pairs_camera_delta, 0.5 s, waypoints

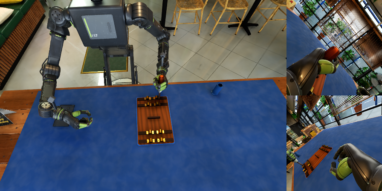R -272 113 761, 82 -14 56, 45 75 -48, 1, tips 18 35 107, 19 59 108, 6 44 74, -10 40 66, -21 39 59. L 51 -41 783, -74 55 -38, -67 -55 50, 0, tips 35 -64 102, 20 -37 68, 6 -36 68, -9 -32 64, -22 -30 61. Base. Camera 824, -2 -53 -85

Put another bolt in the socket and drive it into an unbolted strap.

R: position x=+0 y=+0 z=+0 thumb thumb_x=+0 thumb_y=+0 thumb_z=-1 index index_x=+0 index_y=+0 index_z=+0 middle middle_x=-1 middle_y=+0 middle_z=-1 ring ring_x=+0 ring_y=+0 ring_z=+0 little little_x=+0 little_y=+0 little_z=+0 | L: position x=+0 y=+1 z=+0 rotation rx=+0.2 ry=+0.3 rz=-0.1 thumb thumb_x=-1 thumb_y=-2 thumb_z=-1 index index_x=+1 index_y=-10 index_z=-11 middle middle_x=-1 middle_y=-10 middle_z=-10 ring ring_x=-1 ring_y=-11 ring_z=-11 little little_x=+0 little_y=-11 little_z=-14 | base forward=+0 left=+0 turn_left=+0.0
